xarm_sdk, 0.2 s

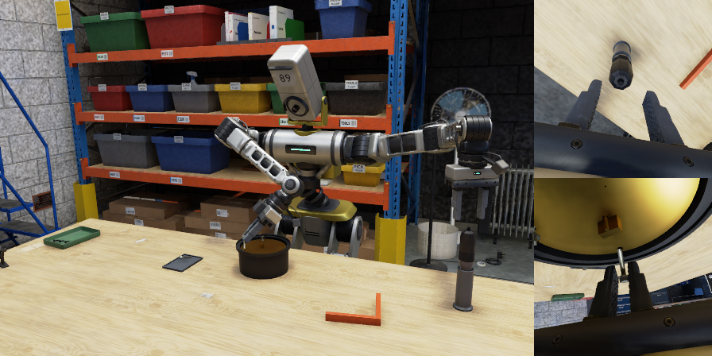R 469 -38 111, 40 -57 -72, 81 58 -1, 13. L 460 573 250, 0 0 -100, 50 -86 0, 50. Base. Camera 1634 596 602, -88 -42 -23, -43 90 -3
right.set_servo_cartesian([468.9, -37.9, 110.5, -179.2, 44.2, 126.0])
right.set_gripper_position(103)
left.set_servo_cartesian([460.4, 573.1, 249.6, -179.9, 0.0, 30.3])
left.set_gripper_position(384)
base.move(0.0, 0.0, 0.0)

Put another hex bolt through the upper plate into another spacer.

right.set_servo_cartesian([468.7, -39.0, 105.7, -179.2, 44.2, 126.0])
right.set_gripper_position(0)
left.set_servo_cartesian([460.4, 573.1, 249.5, -179.9, 0.0, 30.3])
